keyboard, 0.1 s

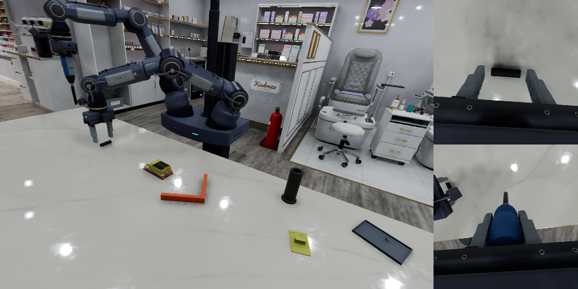R -630 150 939, 0 100 0, -82 0 57, 37. L -465 397 824, 2 100 -1, 45 0 89, 62. Base. Camera 1192, 3 43 90, 100 -8 0

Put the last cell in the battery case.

R> x37 L> d1 f5
